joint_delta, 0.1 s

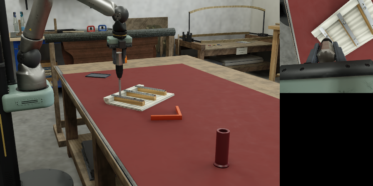R joints 49 20 15 99 3 68 -127, 436 -259 210, -1 18 -98, 100 3 0, 33. Torso joints 430. Base. Camera -37 -1747 496, 35 90 -28, 93 -37 -2

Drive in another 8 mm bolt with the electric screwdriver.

R500501500504500493499467
